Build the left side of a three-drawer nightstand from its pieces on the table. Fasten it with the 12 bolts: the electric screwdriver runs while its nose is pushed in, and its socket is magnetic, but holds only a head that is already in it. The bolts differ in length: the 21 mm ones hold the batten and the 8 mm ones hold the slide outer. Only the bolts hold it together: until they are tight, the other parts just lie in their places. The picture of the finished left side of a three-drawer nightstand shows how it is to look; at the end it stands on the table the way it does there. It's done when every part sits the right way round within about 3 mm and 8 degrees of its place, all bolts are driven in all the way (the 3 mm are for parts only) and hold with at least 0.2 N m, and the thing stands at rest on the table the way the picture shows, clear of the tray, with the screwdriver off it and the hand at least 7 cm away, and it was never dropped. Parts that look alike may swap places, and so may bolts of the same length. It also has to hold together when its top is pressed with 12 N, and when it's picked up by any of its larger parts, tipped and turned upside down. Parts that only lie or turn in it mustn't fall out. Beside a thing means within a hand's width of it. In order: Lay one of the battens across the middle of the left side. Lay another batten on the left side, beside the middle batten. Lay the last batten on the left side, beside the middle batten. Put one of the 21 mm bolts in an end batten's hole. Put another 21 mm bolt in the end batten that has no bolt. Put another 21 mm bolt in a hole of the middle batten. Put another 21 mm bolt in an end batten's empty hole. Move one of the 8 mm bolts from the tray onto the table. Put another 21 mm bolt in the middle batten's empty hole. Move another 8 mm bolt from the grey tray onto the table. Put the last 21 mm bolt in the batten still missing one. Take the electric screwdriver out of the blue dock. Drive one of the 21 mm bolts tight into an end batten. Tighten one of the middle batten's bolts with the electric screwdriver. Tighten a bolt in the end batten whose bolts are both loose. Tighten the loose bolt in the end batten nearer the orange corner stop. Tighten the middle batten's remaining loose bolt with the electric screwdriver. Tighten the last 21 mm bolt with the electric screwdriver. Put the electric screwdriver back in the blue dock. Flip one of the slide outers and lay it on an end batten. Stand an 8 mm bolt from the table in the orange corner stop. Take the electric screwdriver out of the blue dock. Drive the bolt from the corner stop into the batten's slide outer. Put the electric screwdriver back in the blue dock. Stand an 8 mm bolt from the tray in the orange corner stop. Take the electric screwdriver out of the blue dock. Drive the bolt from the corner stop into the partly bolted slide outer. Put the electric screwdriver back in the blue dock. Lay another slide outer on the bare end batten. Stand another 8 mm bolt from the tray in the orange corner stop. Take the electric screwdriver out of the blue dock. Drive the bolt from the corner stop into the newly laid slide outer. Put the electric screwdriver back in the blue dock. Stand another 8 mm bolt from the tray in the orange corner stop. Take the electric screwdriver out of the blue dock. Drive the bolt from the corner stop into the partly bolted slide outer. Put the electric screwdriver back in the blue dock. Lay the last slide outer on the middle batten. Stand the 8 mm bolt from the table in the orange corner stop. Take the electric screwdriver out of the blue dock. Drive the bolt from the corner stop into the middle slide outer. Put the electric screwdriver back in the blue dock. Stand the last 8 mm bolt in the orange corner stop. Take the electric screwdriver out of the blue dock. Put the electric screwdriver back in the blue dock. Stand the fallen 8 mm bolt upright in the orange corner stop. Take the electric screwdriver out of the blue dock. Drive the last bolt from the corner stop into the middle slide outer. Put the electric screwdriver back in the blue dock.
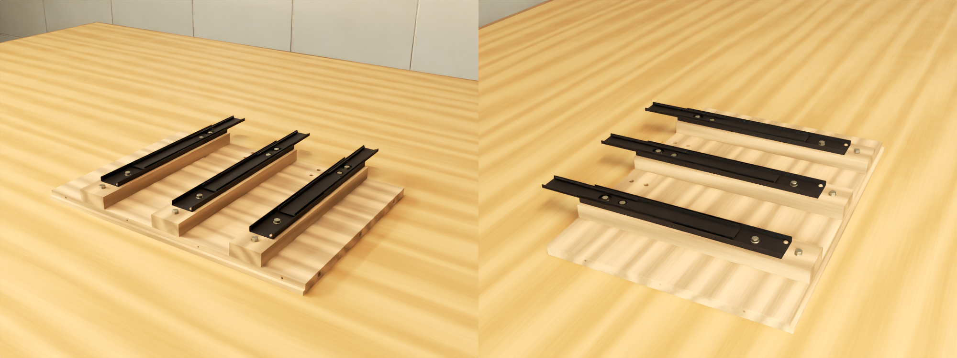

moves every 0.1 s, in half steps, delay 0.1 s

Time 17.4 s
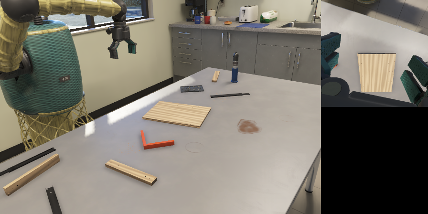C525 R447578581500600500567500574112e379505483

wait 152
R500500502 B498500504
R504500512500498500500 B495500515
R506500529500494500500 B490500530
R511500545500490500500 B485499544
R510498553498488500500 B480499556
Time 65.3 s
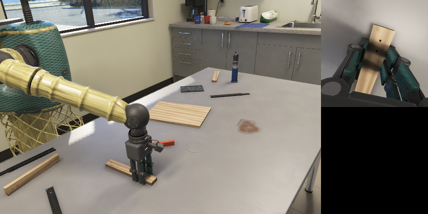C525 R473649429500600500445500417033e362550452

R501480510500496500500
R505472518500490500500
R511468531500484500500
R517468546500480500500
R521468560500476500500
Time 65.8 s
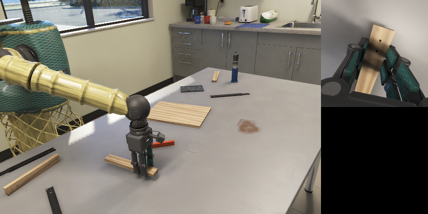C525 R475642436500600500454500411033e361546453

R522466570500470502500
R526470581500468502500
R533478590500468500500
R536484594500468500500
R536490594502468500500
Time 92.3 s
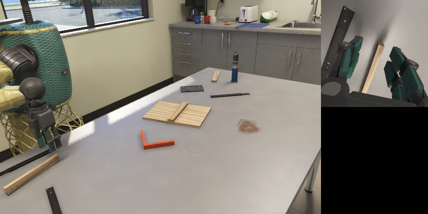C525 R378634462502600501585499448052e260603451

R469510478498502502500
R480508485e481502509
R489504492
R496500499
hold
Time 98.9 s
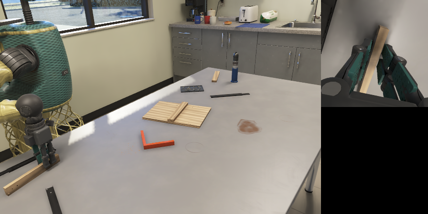C525 R378645454501600500585499447022e258603451

R493498505
R493496505
R491496507
R491496507
R491496507
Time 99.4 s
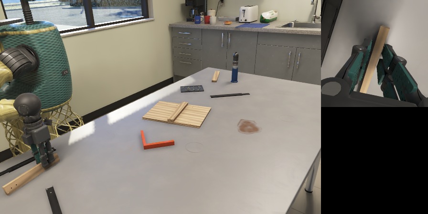C525 R376644455501600500585499447022e256604452

R491496507
R495502505
R498508502500500500504
R500510500
R500510500500500500512
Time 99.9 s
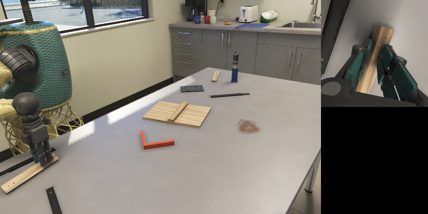C525 R374644456501600500585499447023e255605453

R500510500
R500510502
R500510502500500500507
R500510502
R500510502500500500509
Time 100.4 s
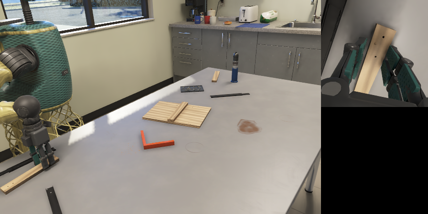C525 R374647456501600500585499447042e254605454

R498510502
R497506505
R495500507
R493498507
hold
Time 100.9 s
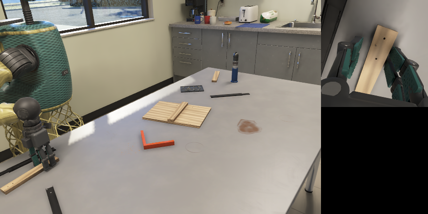C525 R373649457501600500585499447052e253606455

hold
hold
hold
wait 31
R500494500
R500488500
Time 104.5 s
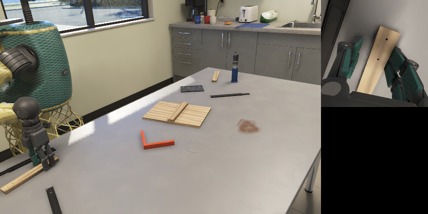C525 R373649457501600500585499447052e253606455

R500482502
R502474502
R504472499500502502500
R504472497500504502500
R506480497500506500500
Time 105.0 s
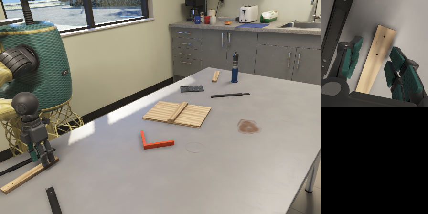C525 R374642457500600500584499446052e255605453

R506488497500506500500
R504494497
R502496500
hold
hold
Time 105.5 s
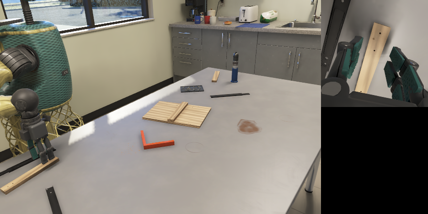C525 R375640456500600500583500444052e256604453

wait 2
R500500500
R500502500
R500504500
R500508502
R501510504
R500510502
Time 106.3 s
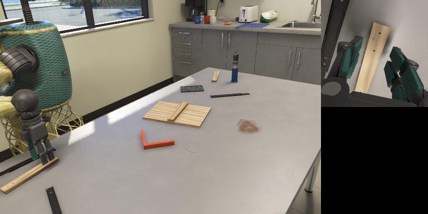C525 R375642456500600500583500444052e256604453

R500508502
R500508502
R500510500
R500510500
R500508502
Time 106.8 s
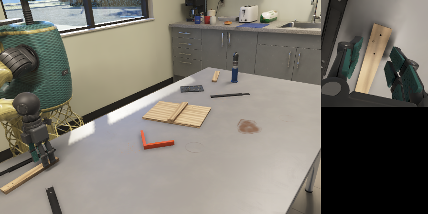C525 R375645456500600500583500444052e255604453

R500508502
R500510500
R500510500
R500510502
R500508502
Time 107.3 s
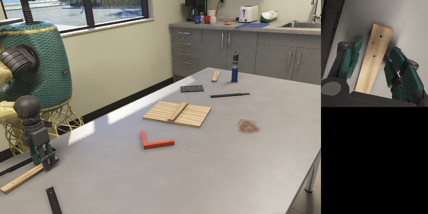C525 R375647456500600500583500444052e255605453

R498508502
R498508502
R500508502
R502508502
R500498502
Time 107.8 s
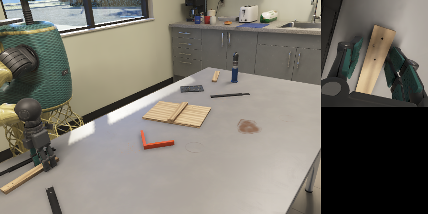C525 R375650456500600500583500444053e255605453

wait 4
R500500500
hold
hold
R500498502500500500496
R500498500
R502496498500500500460
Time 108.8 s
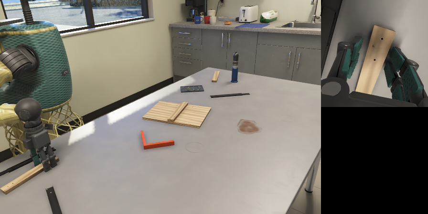C525 R375650456500600500583500444052e254605454

R502498500500500500460
R500498502498500500460
hold
R500498500500500500460
R500500500500500500490
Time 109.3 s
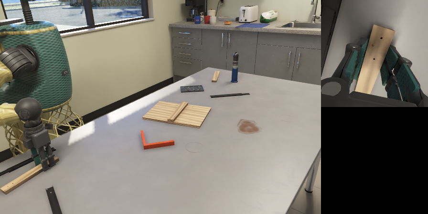C525 R375649456500600499583499444033e255605453

R500500500500500500490
R500500502500500500490
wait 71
R500496500
R502490500500502500500
R505484505500508500500
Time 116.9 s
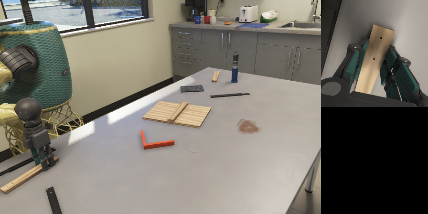C525 R375649456500600500583499444033e255605453

R510478513500514500500
R521472519500522500500
R532468528500530502500
R544468540500540502500
R556470549500548500500
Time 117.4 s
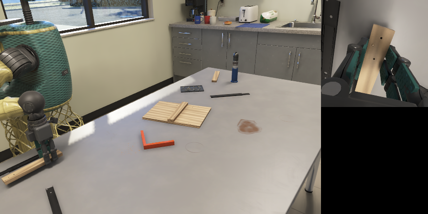C525 R380642461500600500569500427033e263598448

R565474557500554498500
R572480562500558500500
R578486563500558500500
R582488565500558498500
R582490567502558498500
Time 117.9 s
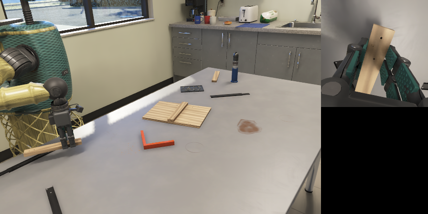C525 R400637477499600499522499402033e289574440

R580490567502556498500
R583490569500554498500
R587492570500554498500
R585494571502554498500
R579494571502554498500
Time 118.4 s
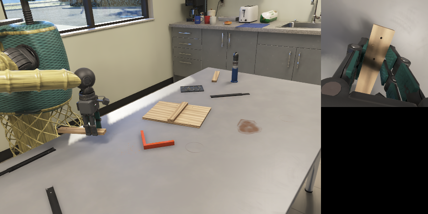C525 R422635496499600499469499405033e322549441

R576496568502554498500e609452529
R578500565502554498500
R582502565502554498500
R584502565500554500500
R585502569500554500500
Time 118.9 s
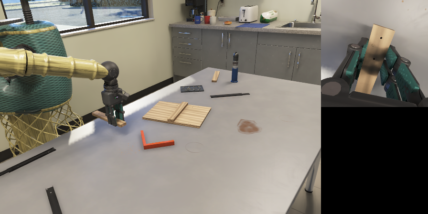C525 R444635514500600500426500433033e353537452

R585500573500556498500e601478554
R581502573500556498500
R577504570502556498500
R575508570502558498500
R575512568500560498500
